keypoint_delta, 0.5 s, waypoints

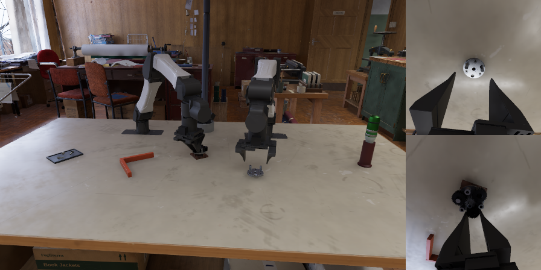R -28 433 1024, -2 100 1, 85 2 -53, 25. L 182 417 887, -1 100 -1, 97 1 -25, 72. Camera 476, 0 35 94, 100 0 0

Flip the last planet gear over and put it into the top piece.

R500500500487500508513500492
